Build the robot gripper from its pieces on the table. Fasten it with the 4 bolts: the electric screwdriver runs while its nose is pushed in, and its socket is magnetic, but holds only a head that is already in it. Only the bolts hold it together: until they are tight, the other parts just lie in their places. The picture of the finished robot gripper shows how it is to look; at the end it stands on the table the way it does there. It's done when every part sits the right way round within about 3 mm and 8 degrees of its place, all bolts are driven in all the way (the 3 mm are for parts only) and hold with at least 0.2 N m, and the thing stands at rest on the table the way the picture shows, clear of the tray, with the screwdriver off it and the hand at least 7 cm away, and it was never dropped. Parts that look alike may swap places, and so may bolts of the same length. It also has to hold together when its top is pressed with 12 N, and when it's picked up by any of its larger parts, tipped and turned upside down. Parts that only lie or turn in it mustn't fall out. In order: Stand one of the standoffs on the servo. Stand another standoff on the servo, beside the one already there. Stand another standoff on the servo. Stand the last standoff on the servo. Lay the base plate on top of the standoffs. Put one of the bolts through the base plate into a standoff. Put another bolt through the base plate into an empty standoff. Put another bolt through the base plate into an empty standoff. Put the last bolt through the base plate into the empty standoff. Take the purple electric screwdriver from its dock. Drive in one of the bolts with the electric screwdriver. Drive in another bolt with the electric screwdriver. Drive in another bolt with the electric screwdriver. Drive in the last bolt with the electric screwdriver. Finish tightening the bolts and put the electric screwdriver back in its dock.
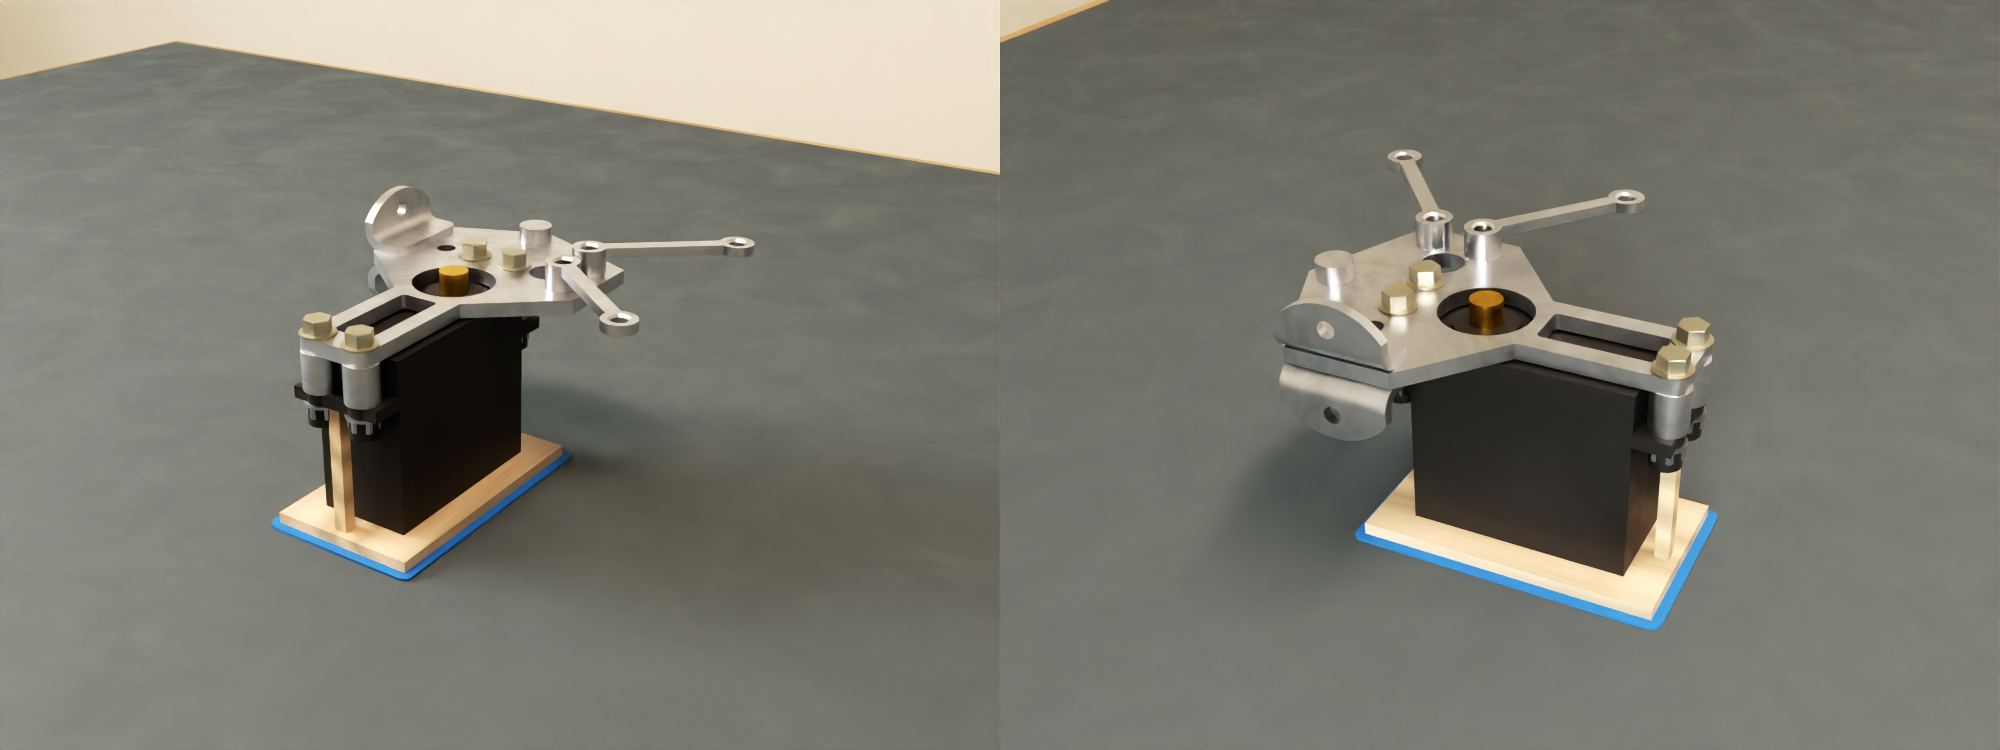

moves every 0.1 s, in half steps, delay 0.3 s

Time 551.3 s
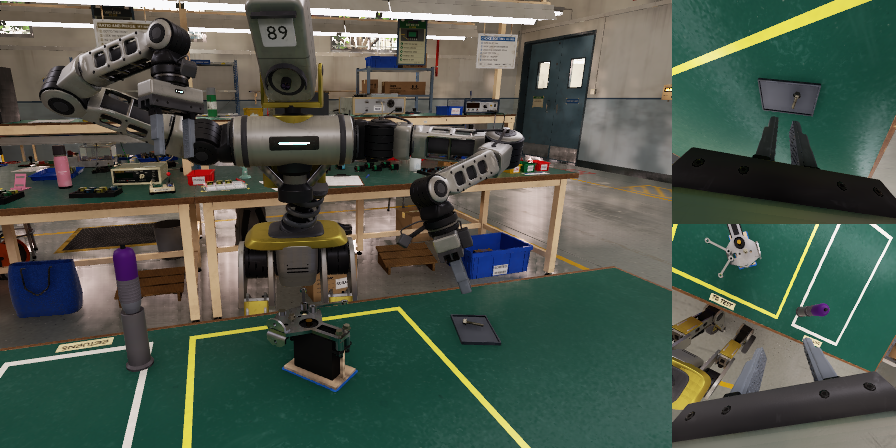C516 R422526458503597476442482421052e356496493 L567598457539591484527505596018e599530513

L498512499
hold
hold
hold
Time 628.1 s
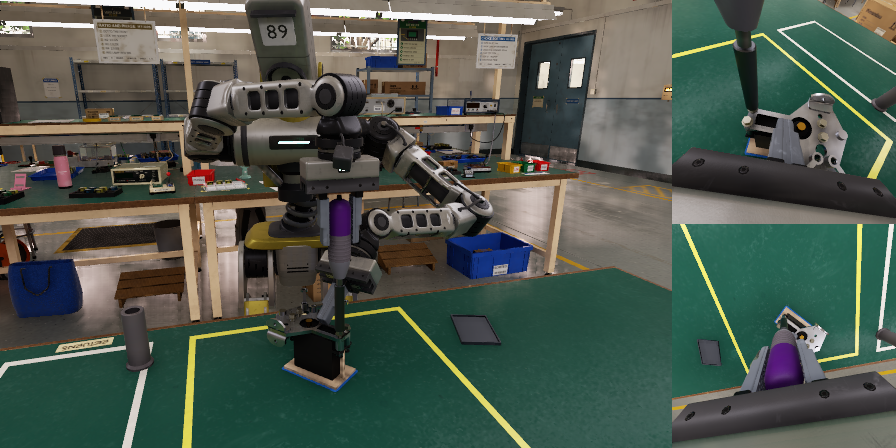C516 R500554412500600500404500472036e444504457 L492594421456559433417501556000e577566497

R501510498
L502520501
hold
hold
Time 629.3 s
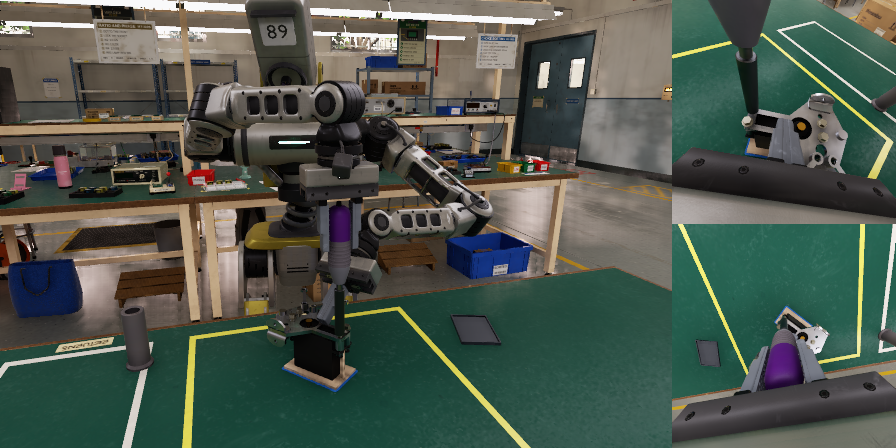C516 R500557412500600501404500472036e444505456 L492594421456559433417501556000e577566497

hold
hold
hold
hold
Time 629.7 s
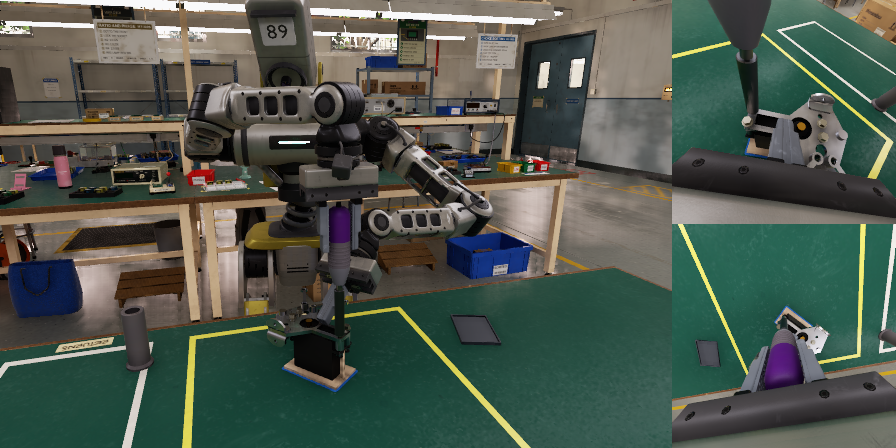C516 R500557412500600501404501472036e443505456 L492594421456559433417501556000e577566497

Re499514495
hold
hold
hold
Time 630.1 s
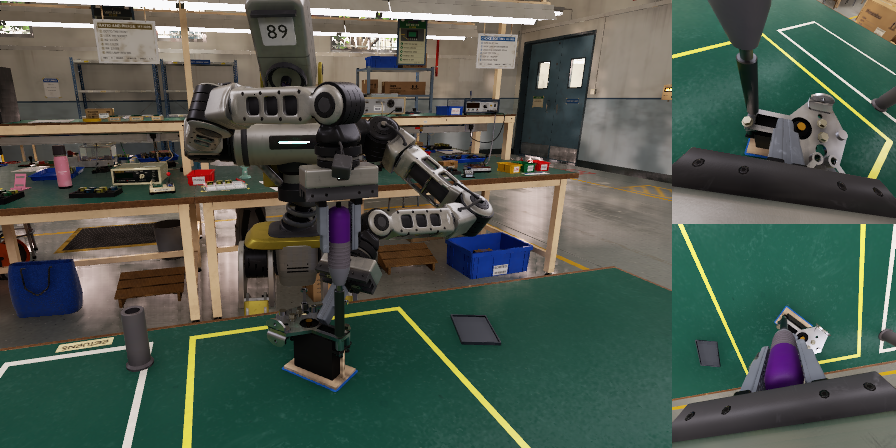C516 R500557412500600501404501472036e443506456 L492594421456559433417501556000e577566497

R501506498
hold
hold
R501508498
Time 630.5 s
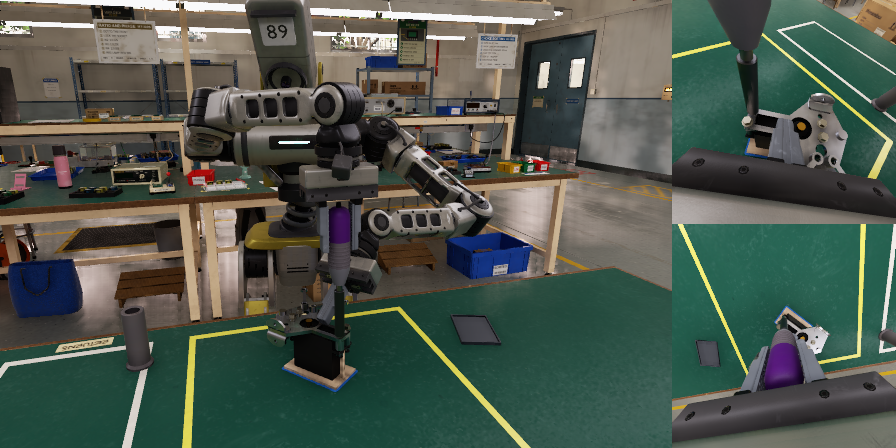C516 R500557412500600501404501472036e443507455 L492594421456559433417501556000e577566497

R501510498
R501512498
hold
R502512497
hold
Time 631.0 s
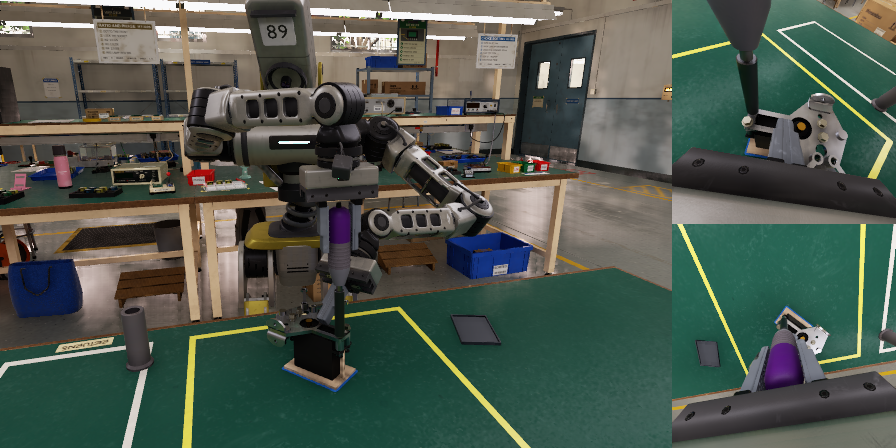C516 R500557412500600501404500472036e443507455 L492594421456559433417501556000e577566497

R501512498
R499512497
R499512497
hold
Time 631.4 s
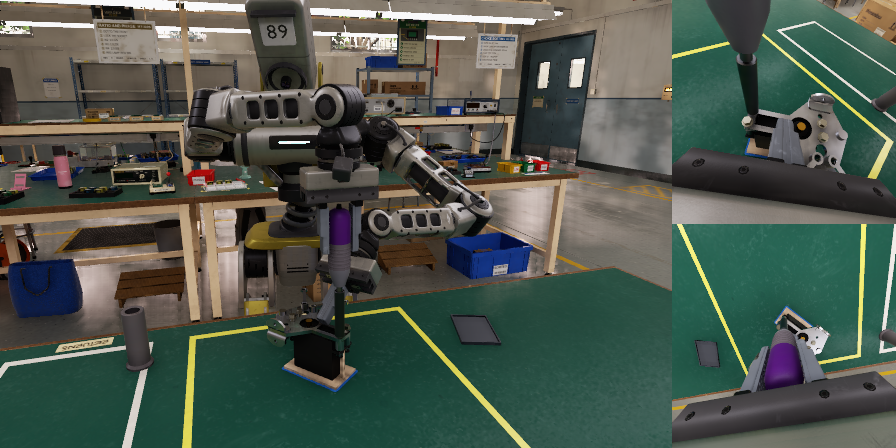C516 R500558412500600501404500472036e443507455 L492594421456559433417501556000e577566497

R501514498
hold
hold
hold
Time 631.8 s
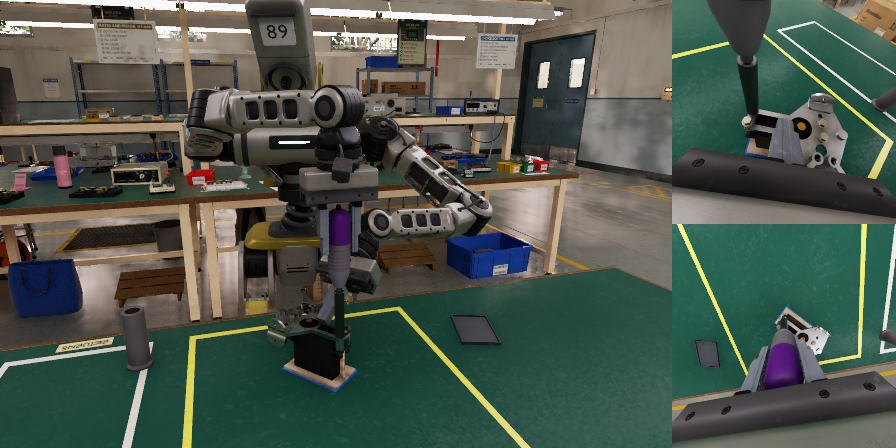C516 R500558412500600501404501472036e443508455 L492594421456559433417501556000e577566497

R502514497
hold
hold
R501514498
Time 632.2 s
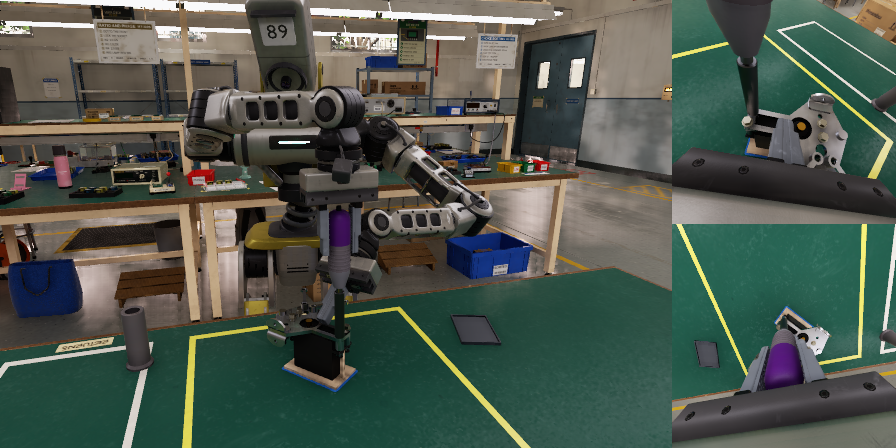C516 R500558412500600500404500472036e443508455 L492594421456559433417501556000e577566497

hold
R501514498
hold
hold
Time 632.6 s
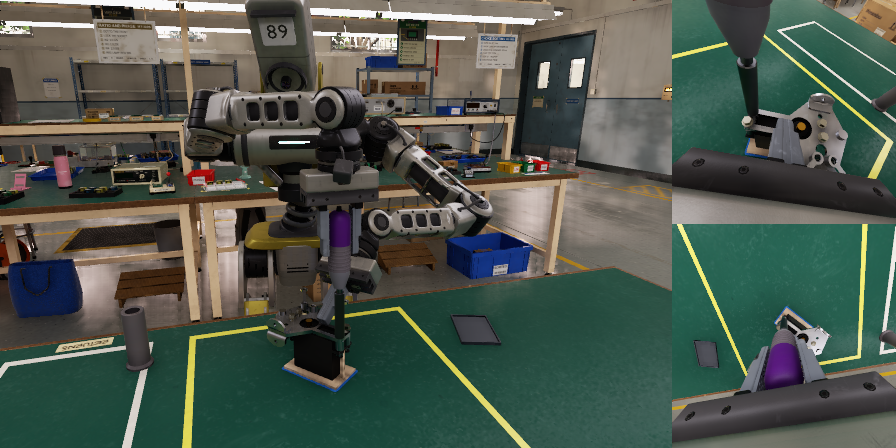C516 R500558412500600501404500471036e443508455 L492594421456559433417501556000e577566497

hold
hold
hold
hold
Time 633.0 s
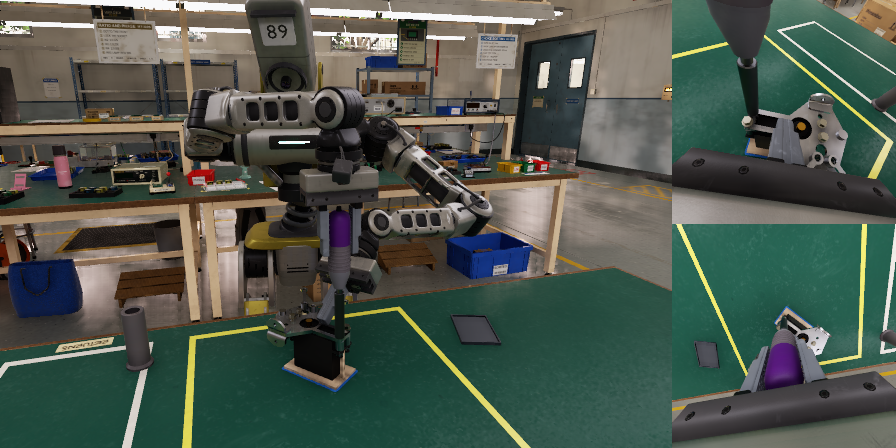C516 R500558412500600500404500472036e443508455 L492594421456559433417501556000e577566497

hold
R501516498
hold
hold
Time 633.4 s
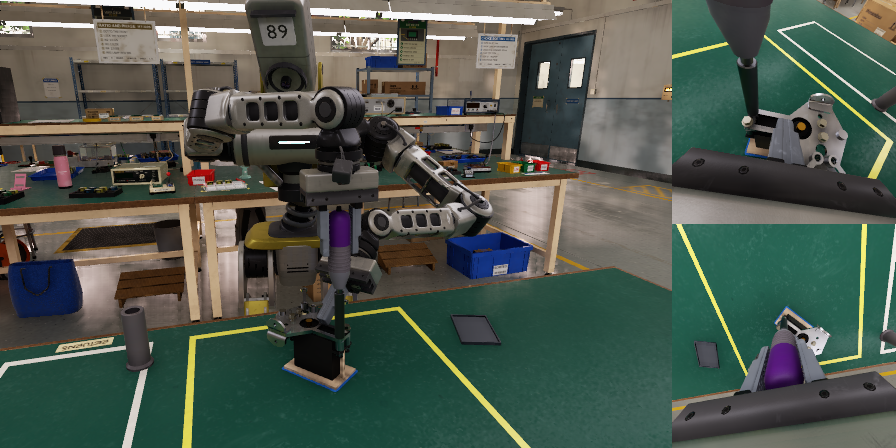C516 R500558412500600500404500472036e443508455 L492594421456559433417501556000e577566497

hold
hold
hold
Re495522492
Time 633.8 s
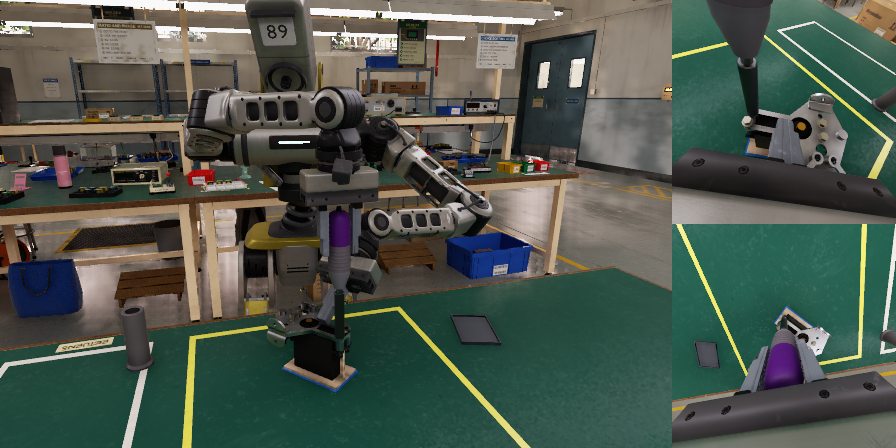C516 R500558412500600500404500472036e443508455 L492594421456559433417501556000e577566497

hold
hold
hold
hold
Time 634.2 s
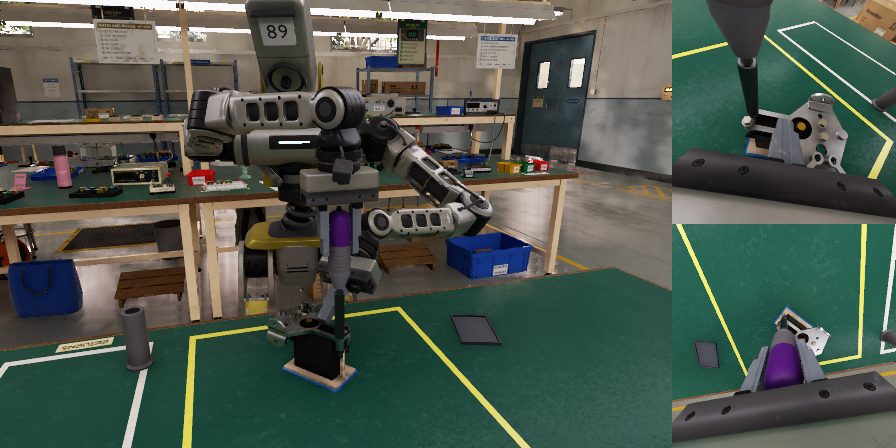C516 R500558412500600500404500472036e443509455 L492594421456559433417501556000e577566497

hold
hold
hold
hold
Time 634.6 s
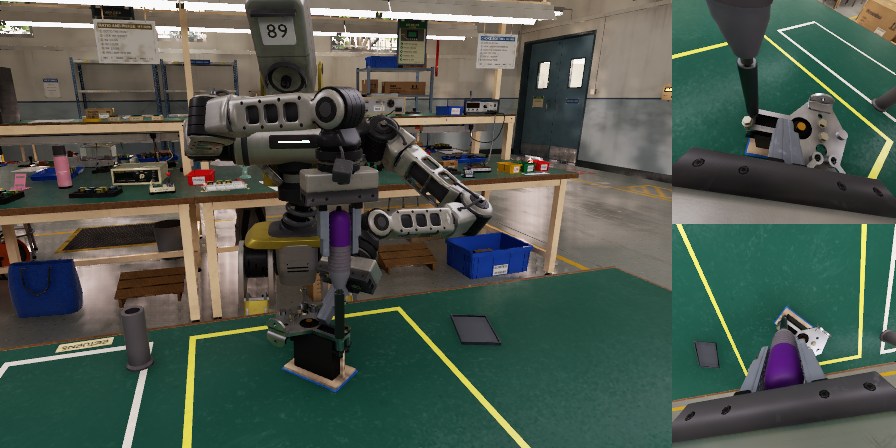C516 R500558412500600500404500472036e443510455 L492594421456559433417501556000e577566497

hold
hold
hold
hold
hold
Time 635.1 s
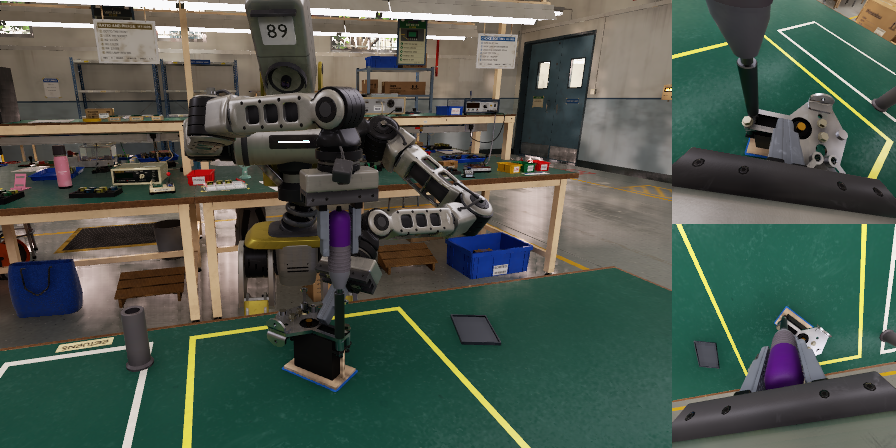C516 R500558412500600500404500472036e443510455 L492594421456559433417501556000e577566497

hold
hold
hold
hold
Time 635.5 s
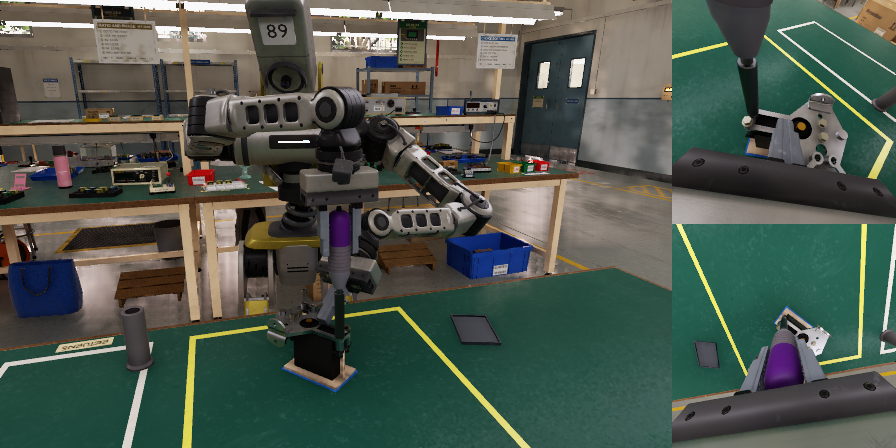C516 R500558412500600500404500472036e443510455 L492594421456559433417501556000e577566497

hold
hold
hold
hold
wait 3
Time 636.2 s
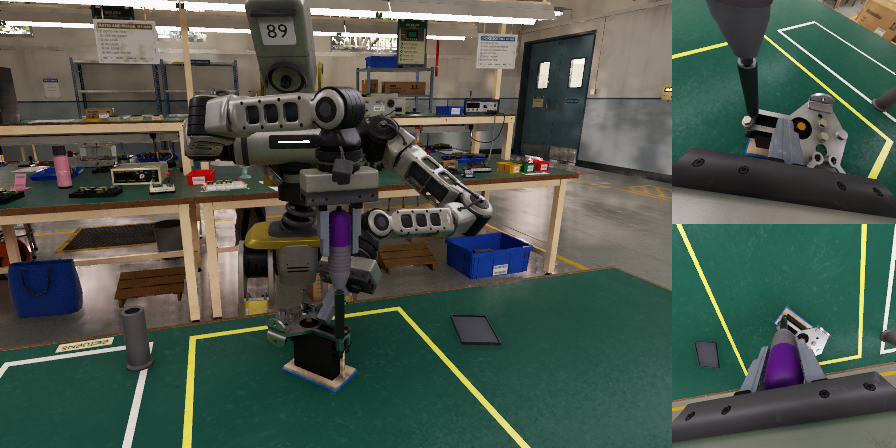C516 R500558412500600500404500472036e443510455 L492594421456559433417501556000e577566497

hold
hold
hold
hold
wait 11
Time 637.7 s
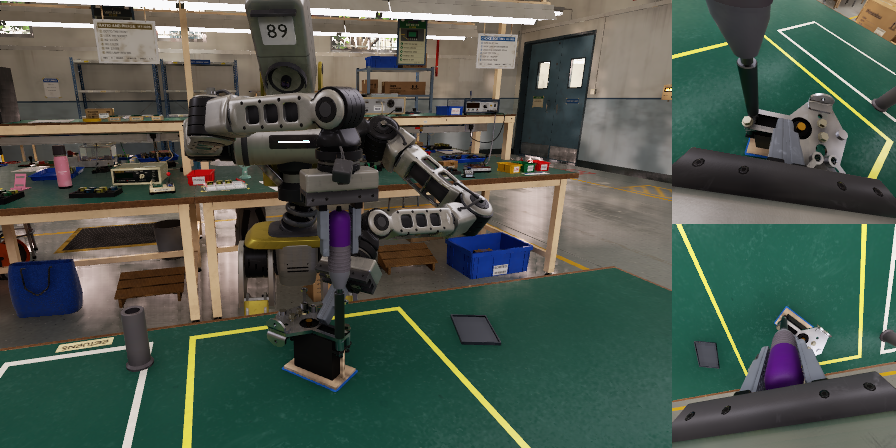C516 R500558412500600500404500472036e443510455 L492594421456559433417501556000e577566497

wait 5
R501514498
R499500497
R499484497
R503470502
R510458511
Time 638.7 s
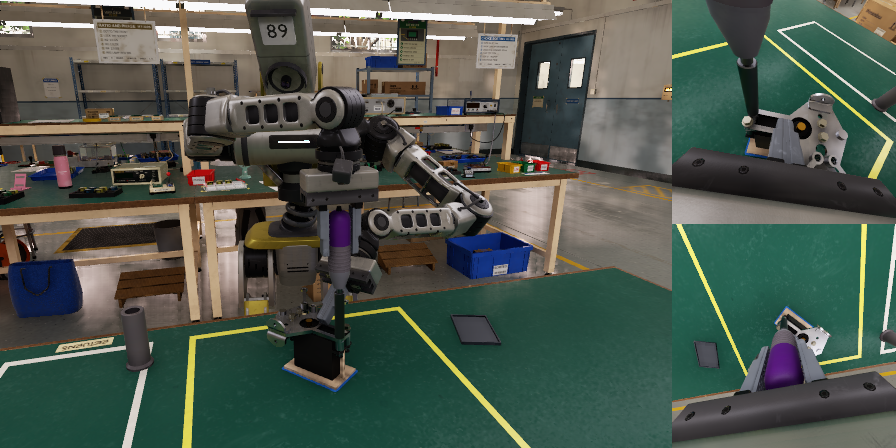C516 R500558412500600500404500472036e443510455 L492594421456559433417501556000e577566497

R517472519 L502520504504498498500
R520496521
R514504515
L503518502505500499500
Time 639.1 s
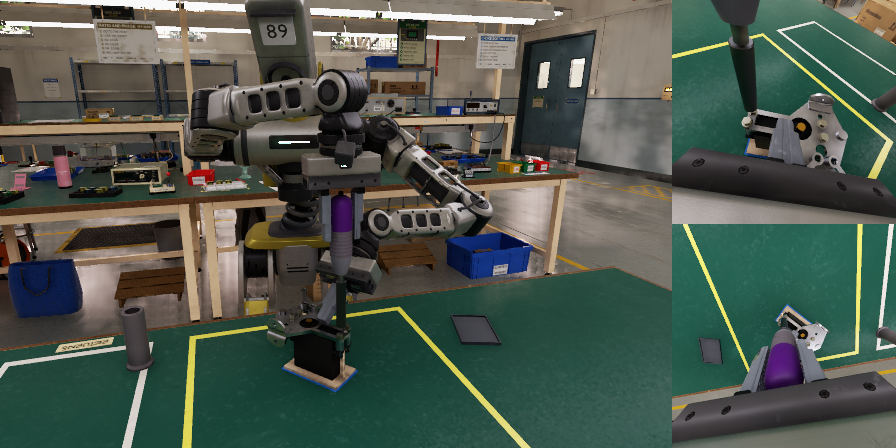C516 R501552413500600500404500472036e444507456 L492594421456559433417501556000e577566497

hold
L503520502
hold
hold
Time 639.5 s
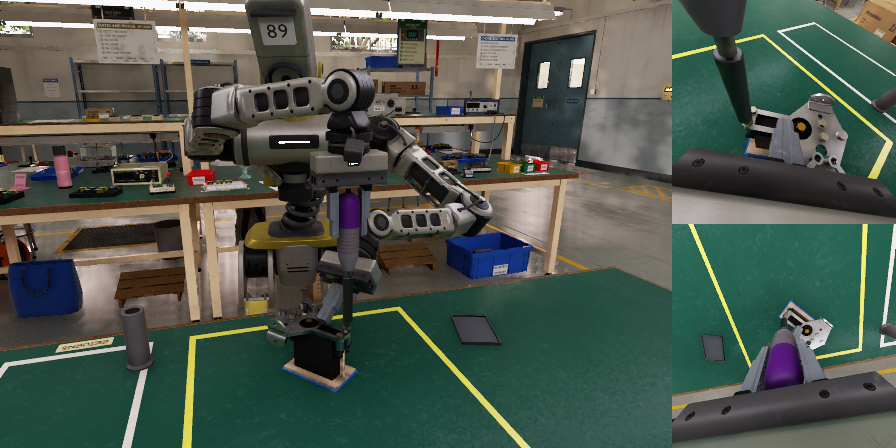C516 R503552416500600500404500472036e445506456 L492594421455559432417501555000e577566498

hold
hold
hold
hold
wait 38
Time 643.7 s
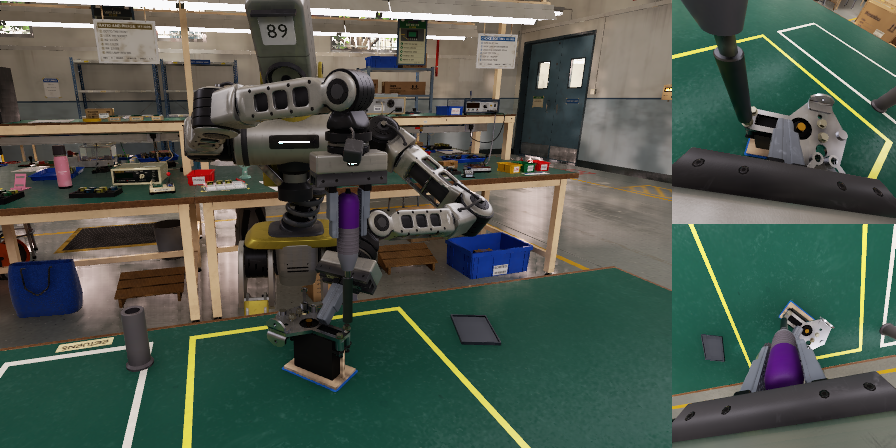C516 R503552416500600500404500472036e445506456 L492594421455558432417501555000e577566498

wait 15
R499502497
R498506496
R498508496
R498510499
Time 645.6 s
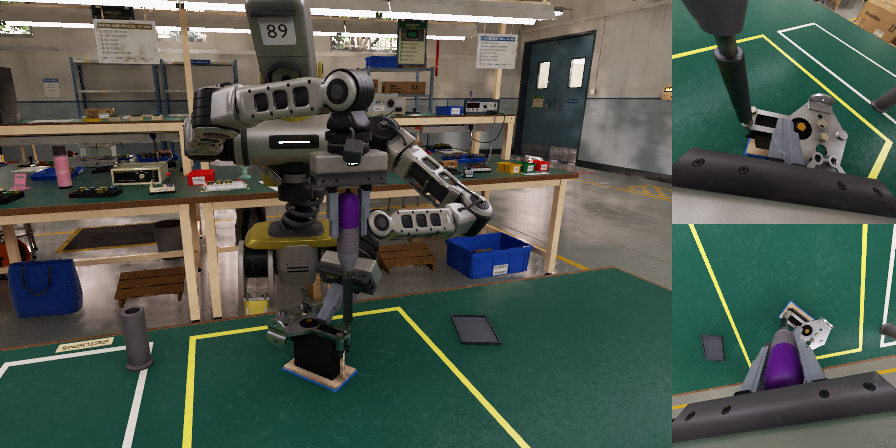C516 R503552416500600500404500472036e445506456 L492594421455558432417501555000e577566498

R500510500
R500510500
R501512498
hold
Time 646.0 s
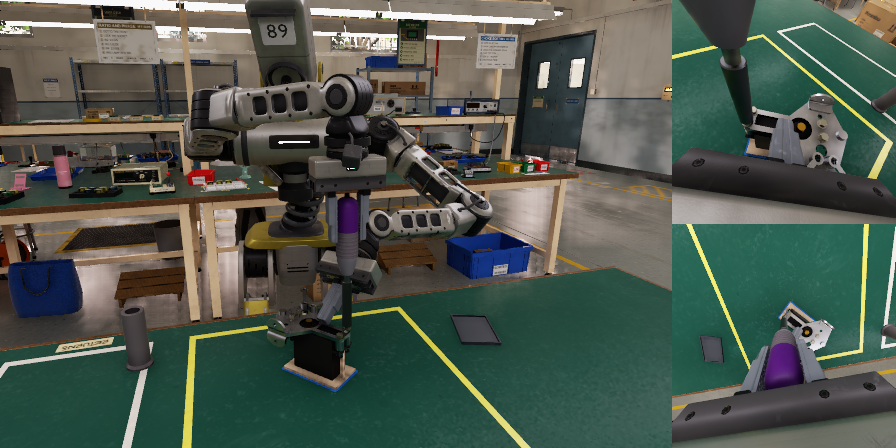C516 R503554416500600500404500472036e444507456 L492594421455558432417501555000e577566498

hold
hold
hold
R501508498
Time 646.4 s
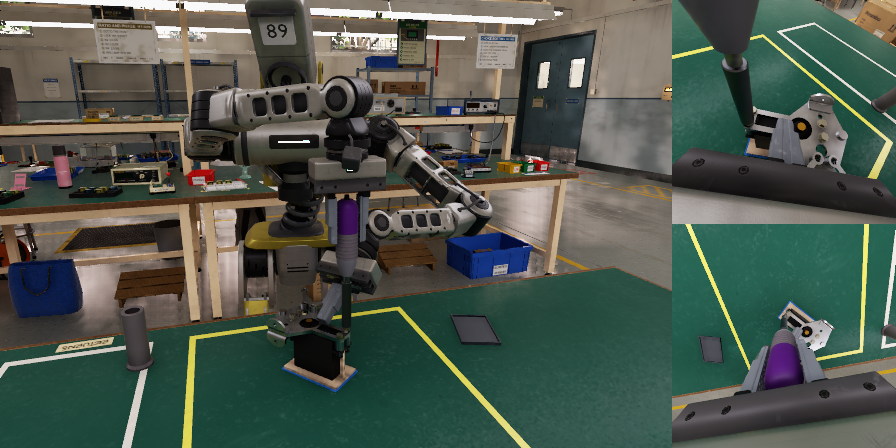C516 R503555416500600500404500472036e444508456 L492594421455558432417501555000e577566498

hold
hold
R503508499
R504510498
hold
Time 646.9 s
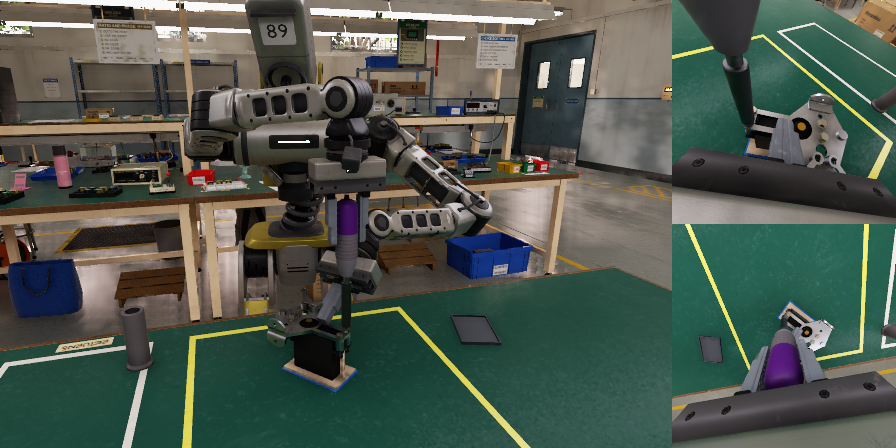C516 R503555416500600500404500472036e444508455 L492594421455558432417501555000e577566498

hold
hold
R501506498
hold
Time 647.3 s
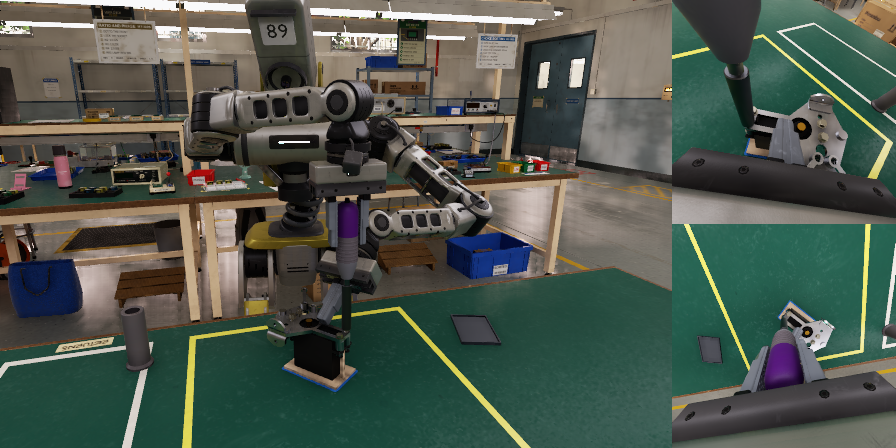C516 R503556416500600501404500472036e444508455 L492594421455558432417501555000e577566498

R502506497
R502506497
hold
hold
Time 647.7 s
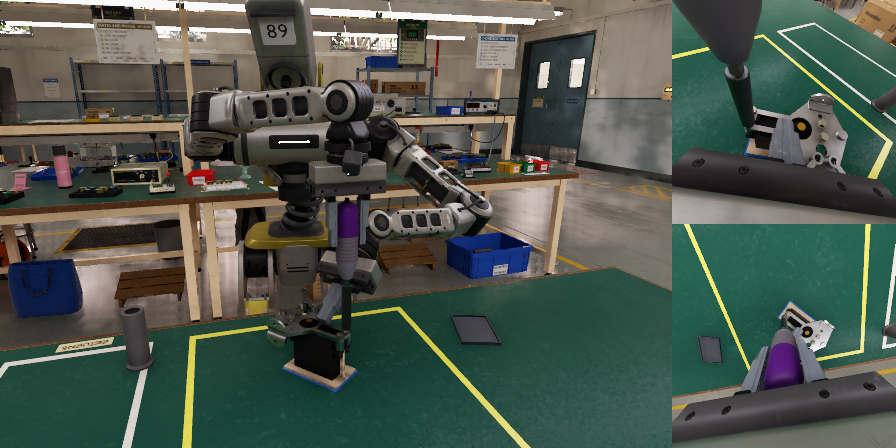C516 R503556416500600501404500472036e444508455 L492594421455558432417501555000e577566498

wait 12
R502508497
R502510497
R502510497
R502510497
R502512497
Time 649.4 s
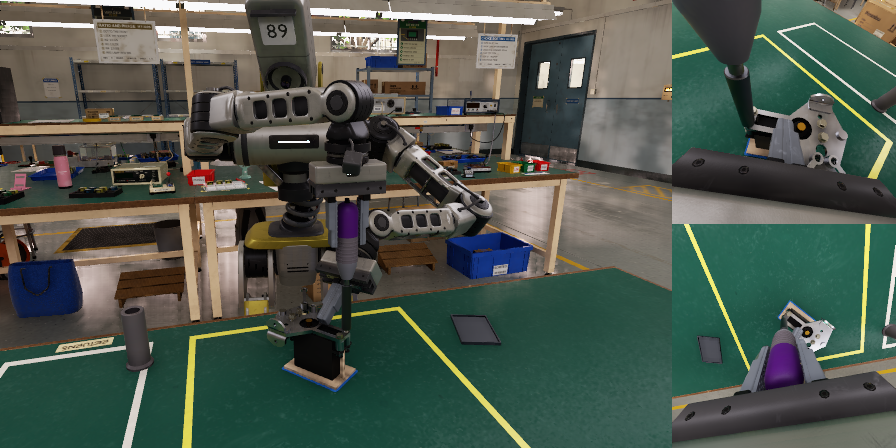C516 R503556416500600501404500472036e444508455 L492594421455558432417501555000e577566498

hold
hold
R500510496
R502512497
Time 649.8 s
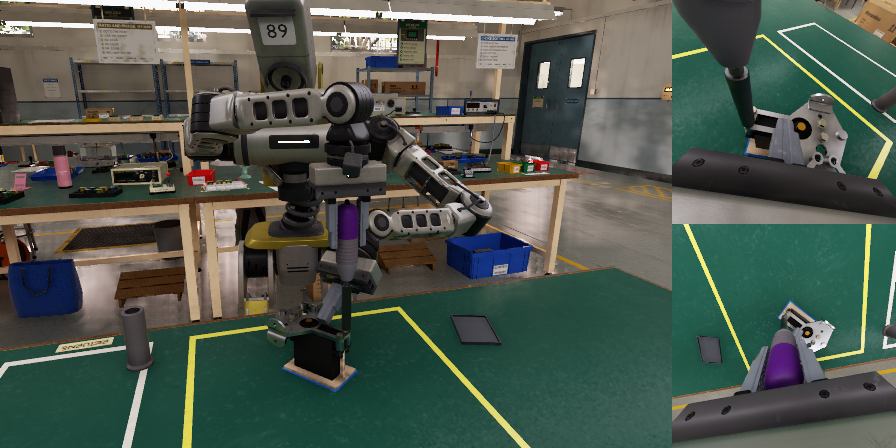C516 R503557416500600501404500472036e444509455 L492594421455558432417501555000e577566498

R502512497
hold
R502512497
hold
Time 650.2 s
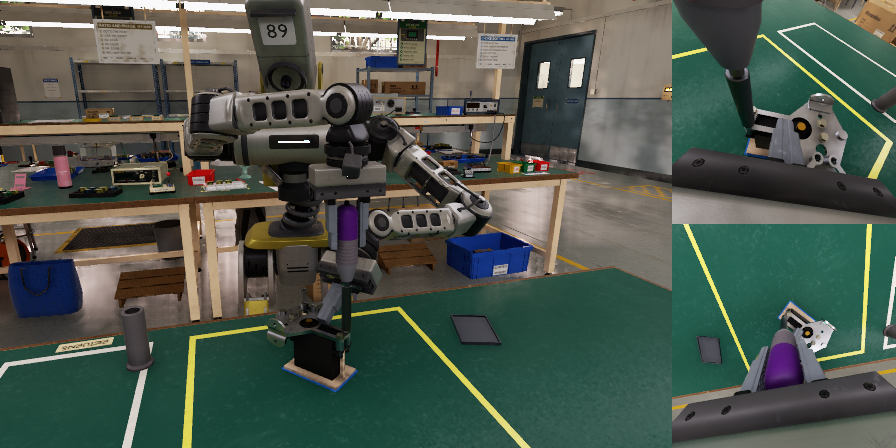C516 R503557416500600501404500472036e444509455 L492594421455558432417501555000e577566498

hold
R502512497
hold
R502512497
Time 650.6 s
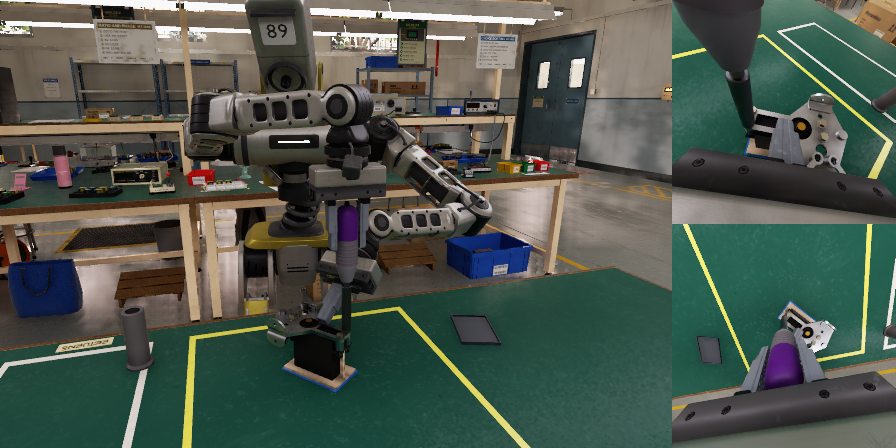C516 R503558416500600501404500472036e444509455 L492594421455558432417501555000e577566498

hold
R502512497
hold
R500514496
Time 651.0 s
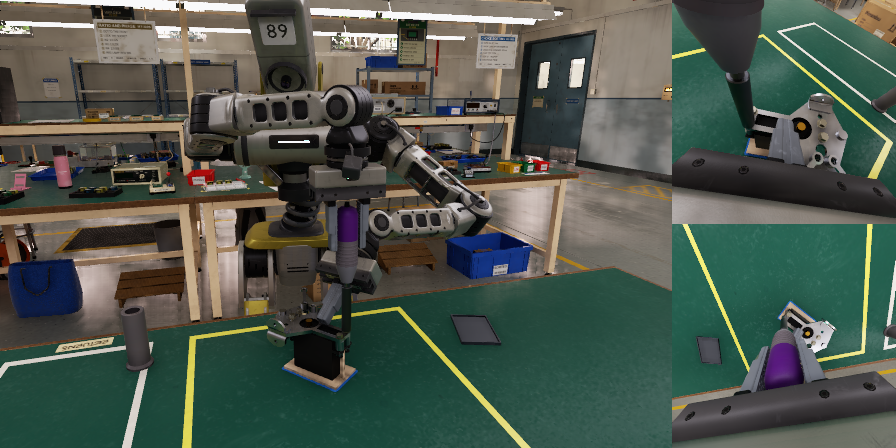C516 R503558416500600501404500472036e444509455 L492594421455558432417501555000e577566498

hold
R502512497
hold
R502512497
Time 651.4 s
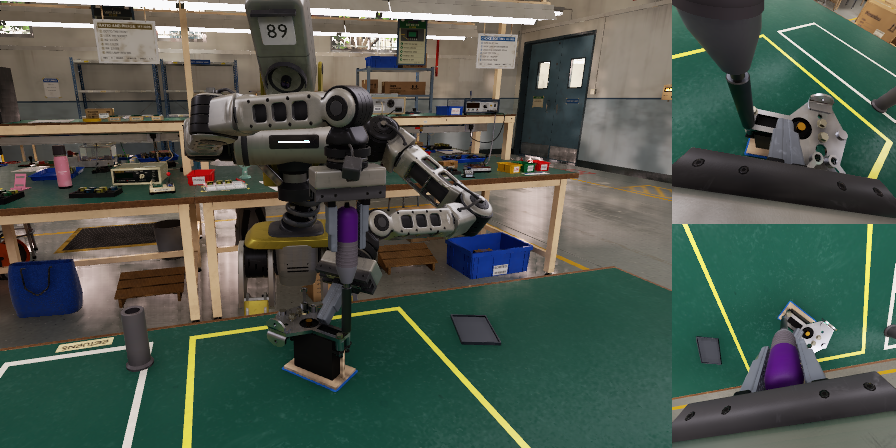C516 R503558416500600501404500472036e443509455 L492594421455558432417501555000e577566498

hold
R502514497
hold
hold
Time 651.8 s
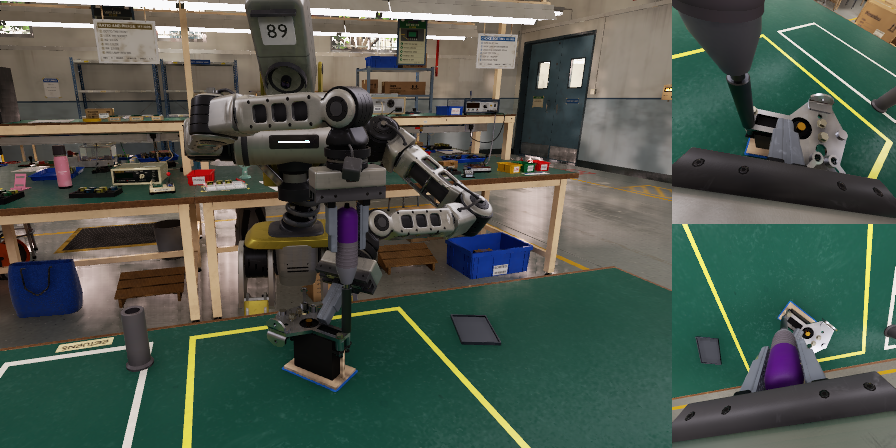C516 R503558416500600501404500472036e443509455 L492594421455558432417501555000e577566498

hold
hold
hold
hold
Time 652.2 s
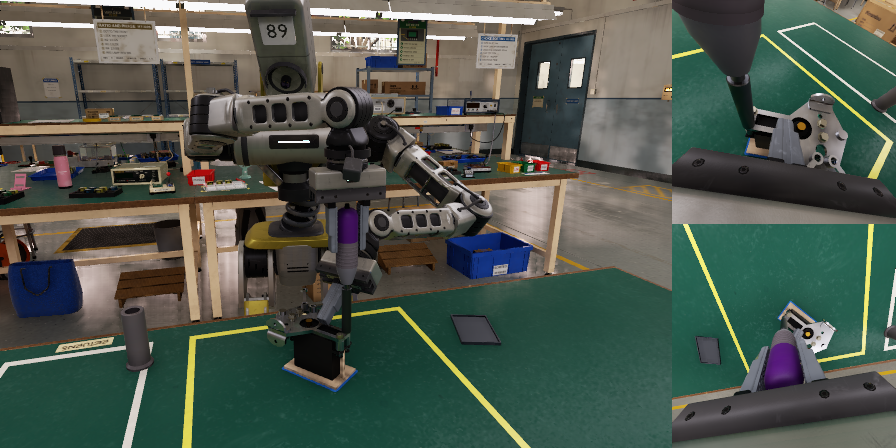C516 R503558416500600500404500471036e443509455 L492594421456559432417501555000e577566498

hold
L502520501
R500514496
hold
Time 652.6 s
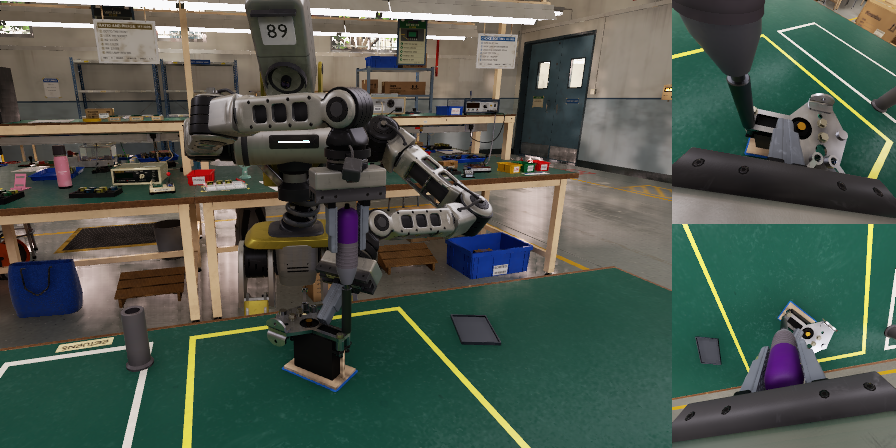C516 R503558416500600501404500472036e443509455 L492594421456559432417501555000e577566498

hold
R502514497
hold
hold
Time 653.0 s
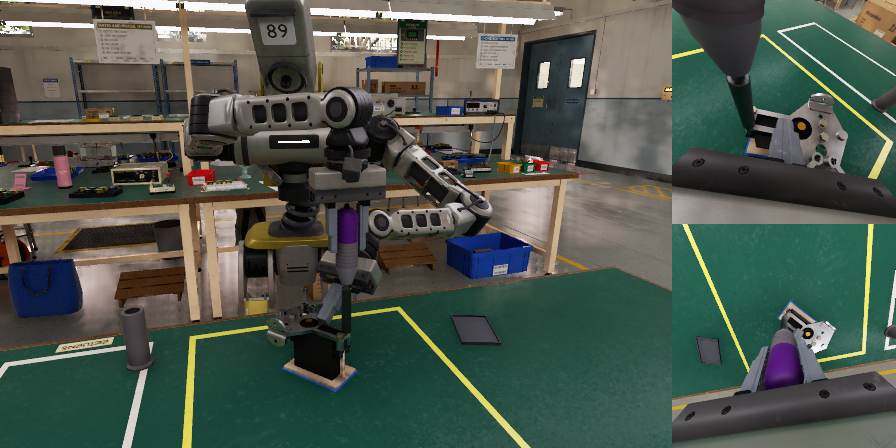C516 R503558416500600501404500472036e443509455 L492594421456559432417501555000e577566498

hold
hold
hold
R500512496
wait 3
Re499522495
hold
hold
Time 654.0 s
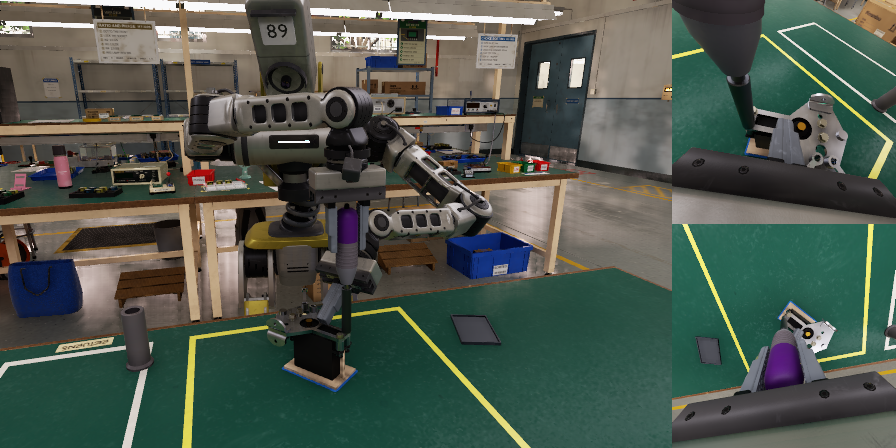C516 R503558416500600501404500472036e443509455 L492594421456559432417501555000e577566498

hold
R502502497
R501492498
R501486498
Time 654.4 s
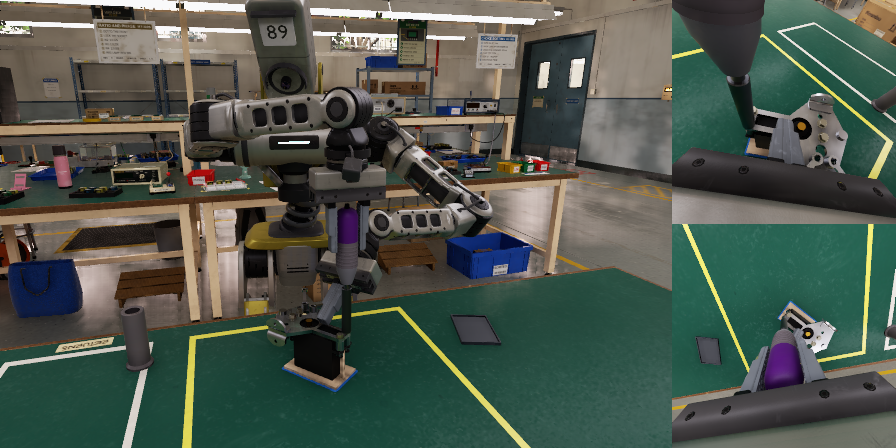C516 R503558416500600501404500472036e443512454 L492594421456559432417501555000e577566498

R500484496
R494482490
R489488484
R485496482
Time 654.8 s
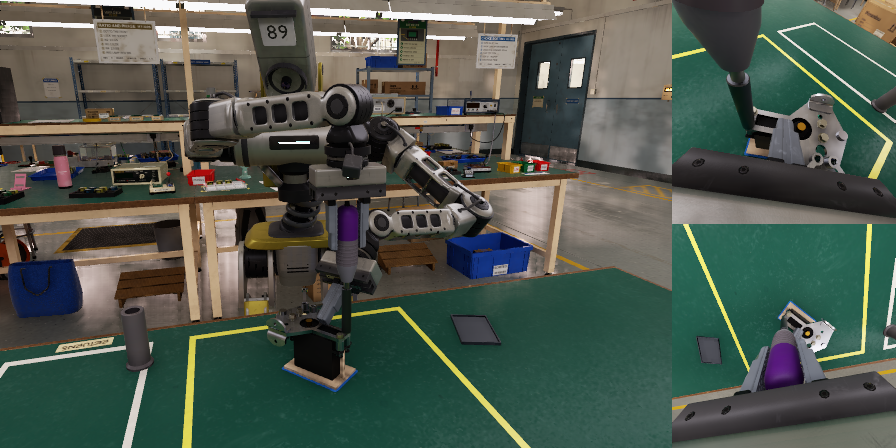C516 R503557416500600501404500472036e443511455 L492594421455558432417501555000e577566498

R485502482
R490506485
R498506492
hold
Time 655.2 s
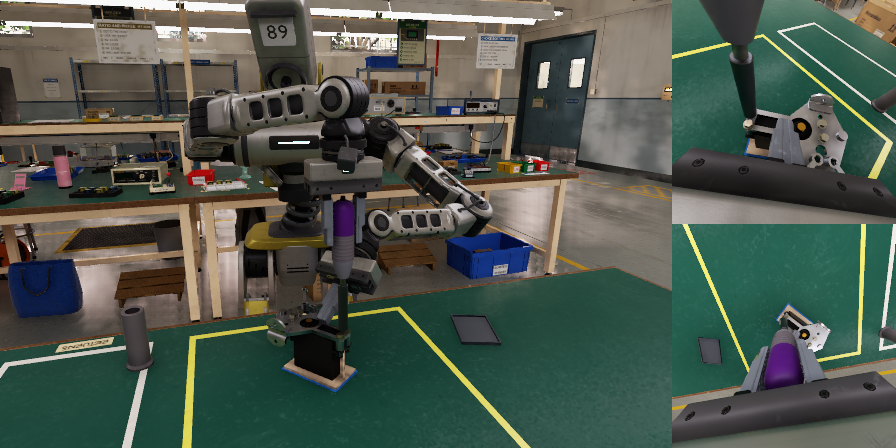C516 R501555413500600500404500472036e443510455 L492594421455559432417501555000e577566498

hold
hold
hold
hold
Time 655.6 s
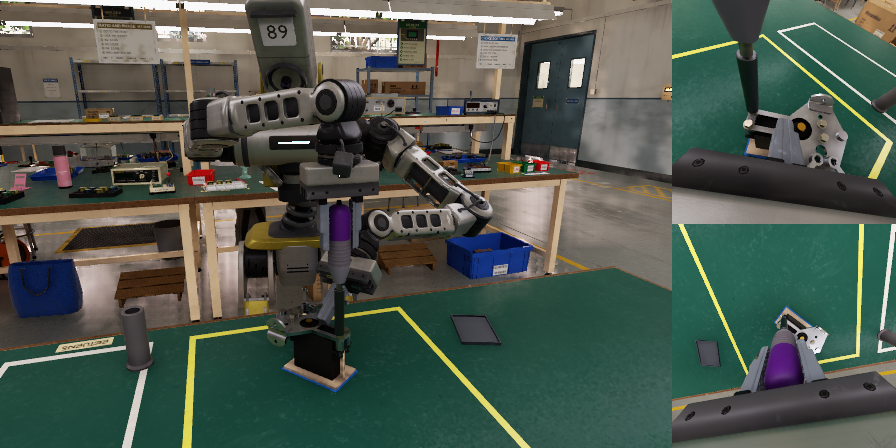C516 R500556411500600500404500472036e443511455 L492594421455558432417501555000e577566498

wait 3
R498504499
R498508499
R499512497
R501514498
R501510498
hold
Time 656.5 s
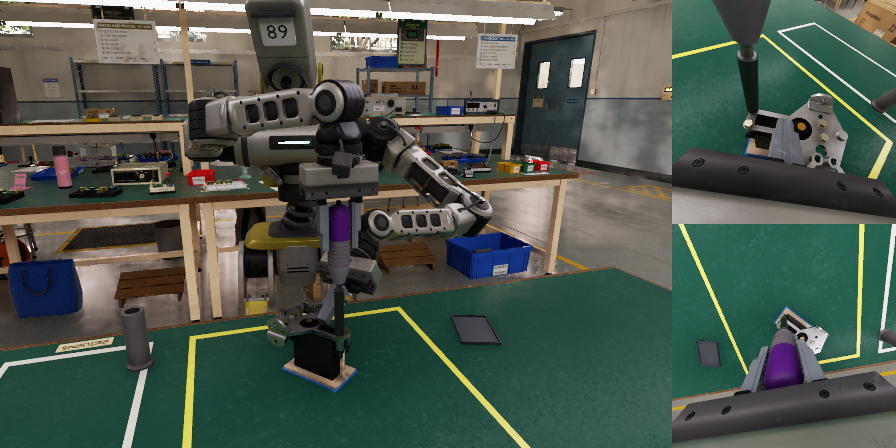C516 R500556411500600500404500472036e443511454 L492594421456559432417501555000e577566498

hold
R500510500
hold
hold
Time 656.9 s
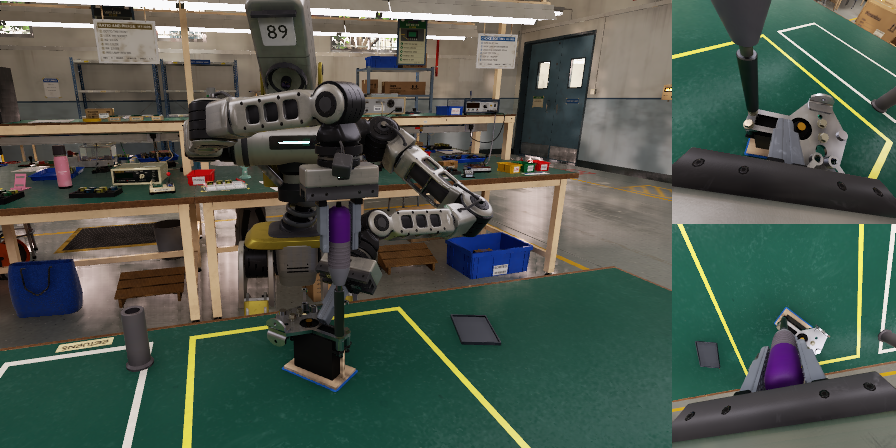C516 R499557411500600500404500472036e443511454 L492594421456558432417501555000e577566498

hold
hold
R503510499
hold
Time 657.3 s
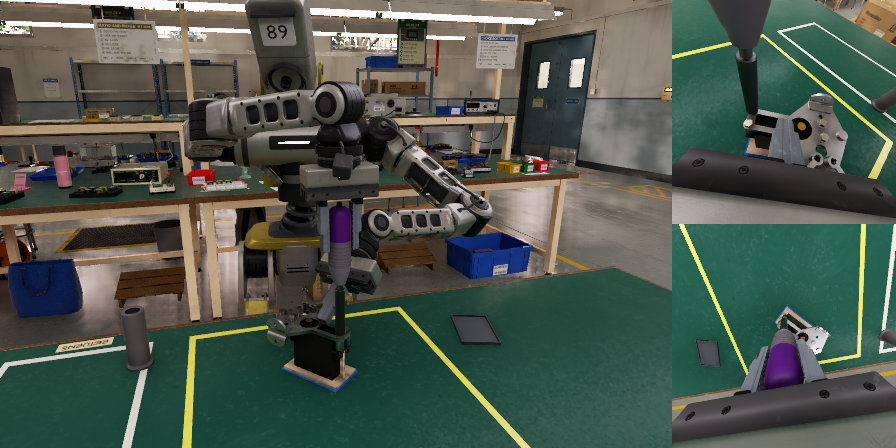C516 R500557411500600500404500472036e443511454 L492594421455558432417501555000e577566498

hold
hold
hold
R499504497
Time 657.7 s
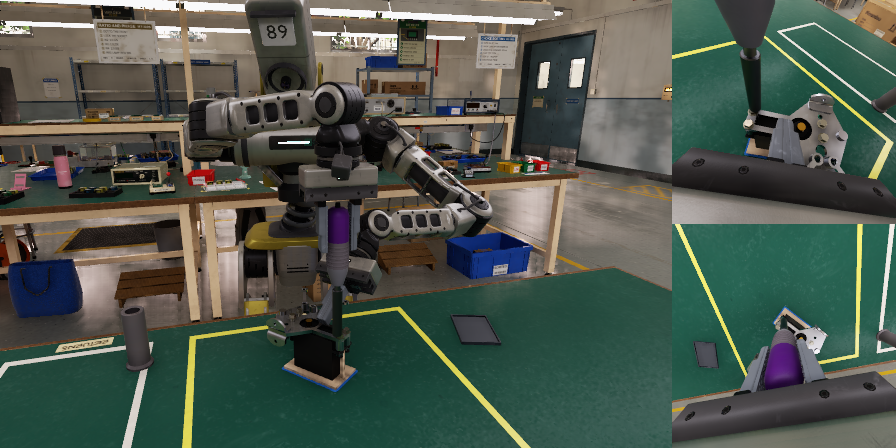C516 R500557412500600501404500472036e443511455 L492594421456559432417501555000e577566498

hold
hold
hold
hold
